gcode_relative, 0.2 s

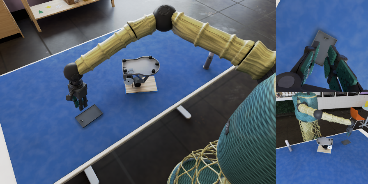R 893 25 161, 3 13 -99, 97 -23 0, 22. Base. Camera 395 410 981, 23 -57 -79, -92 -38 0

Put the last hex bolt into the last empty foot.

G91 G1 X-0.8 Y6.6 Z-6.6 A0.1 B0.1 C12.2 S22.4
